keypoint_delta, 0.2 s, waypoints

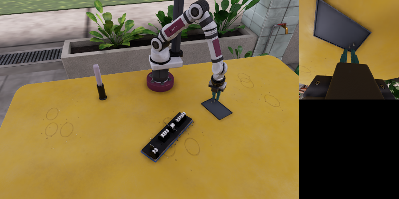R 355 827 902, 15 97 21, -82 1 58, 11. Camera 860, -2 68 73, 100 2 0

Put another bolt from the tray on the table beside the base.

R500507500
